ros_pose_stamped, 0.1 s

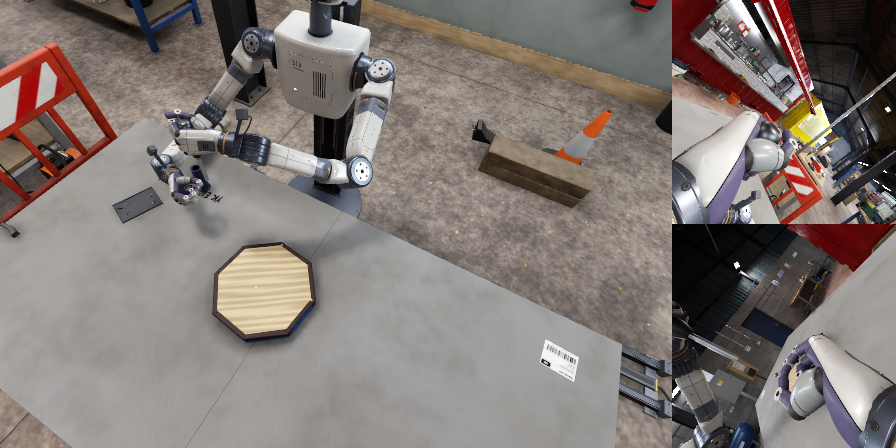R 601 -162 183, -22 96 19, 97 22 0, 0, tips 18 39 106, 20 51 108, 7 45 63, -10 43 56, -22 42 51. L 578 -171 452, -38 -92 6, -92 37 -15, 0, tips 36 -65 102, 20 -35 72, 5 -33 72, -9 -29 68, -21 -28 67. Base. Camera 1071 446 1048, -51 -17 -84, -38 92 5
right_pose: {position: {x: 0.6013, y: -0.1622, z: 0.1831}, orientation: {x: -0.397, y: -0.497, z: -0.480, w: 0.604}}
right_gripper: {position: 0.0000}
right_thumb: {thumb_x: 0.0180, thumb_y: 0.0385, thumb_z: 0.1059}
right_index: {index_x: 0.0196, index_y: 0.0510, index_z: 0.1077}
right_middle: {middle_x: 0.0065, middle_y: 0.0447, middle_z: 0.0626}
right_ring: {ring_x: -0.0104, ring_y: 0.0427, ring_z: 0.0559}
right_little: {little_x: -0.0218, little_y: 0.0416, little_z: 0.0510}
left_pose: {position: {x: 0.5784, y: -0.1714, z: 0.4517}, orientation: {x: 0.337, y: -0.597, z: 0.448, w: 0.574}}
left_gripper: {position: 0.0000}
left_thumb: {thumb_x: 0.0364, thumb_y: -0.0653, thumb_z: 0.1017}
left_index: {index_x: 0.0196, index_y: -0.0350, index_z: 0.0719}
left_middle: {middle_x: 0.0054, middle_y: -0.0335, middle_z: 0.0716}
left_ring: {ring_x: -0.0088, ring_y: -0.0286, ring_z: 0.0676}
left_little: {little_x: -0.0210, little_y: -0.0278, little_z: 0.0668}
base: {forward: 0.0000, left: 0.0000, turn_left: 0.000}

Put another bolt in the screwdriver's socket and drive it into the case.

right_pose: {position: {x: 0.6009, y: -0.1624, z: 0.1834}, orientation: {x: -0.398, y: -0.498, z: -0.480, w: 0.602}}
right_thumb: {thumb_x: 0.0181, thumb_y: 0.0425, thumb_z: 0.1038}
right_index: {index_x: 0.0202, index_y: 0.0471, index_z: 0.1055}
right_middle: {middle_x: 0.0065, middle_y: 0.0447, middle_z: 0.0625}
right_ring: {ring_x: -0.0107, ring_y: 0.0431, ring_z: 0.0557}
right_little: {little_x: -0.0211, little_y: 0.0408, little_z: 0.0517}
left_pose: {position: {x: 0.5755, y: -0.2153, z: 0.4526}, orientation: {x: 0.340, y: -0.598, z: 0.448, w: 0.571}}
left_thumb: {thumb_x: 0.0335, thumb_y: -0.0717, thumb_z: 0.0981}
left_index: {index_x: 0.0218, index_y: -0.0430, index_z: 0.0540}
left_middle: {middle_x: 0.0052, middle_y: -0.0445, middle_z: 0.0557}
left_ring: {ring_x: -0.0105, ring_y: -0.0414, ring_z: 0.0542}
left_little: {little_x: -0.0219, little_y: -0.0408, little_z: 0.0457}
base: {forward: 0.0000, left: -0.0001, turn_left: 0.000}
